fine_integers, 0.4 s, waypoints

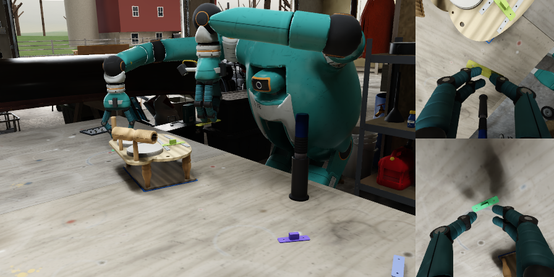R 560 -315 59, 1 0 -100, -83 56 -1, 27, tips 0 -23 146, 12 21 147, -12 21 147. L 521 160 188, 0 0 -100, -89 -46 1, 8, tips 0 16 145, 12 -13 146, -12 -5 145. Base. Camera 1090 890 383, -59 -77 -26, -79 61 -3
55957,-31476,5923,-14640,27744,-116,2680,0,-2265,14580,1152,2107,14721,-1152,2143,14661,52055,15970,18756,26825,-16261,-39,830,0,1628,14491,1152,-1286,14641,-1152,-538,14497,0,0,0

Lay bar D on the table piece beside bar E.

55970,-31453,5970,-14617,27734,-98,2695,0,-2273,14576,1151,2119,14716,-1151,2083,14665,54744,7746,15647,24930,-19102,58,0,0,1247,14369,1152,-819,14463,-1152,-546,14493,2,1,0
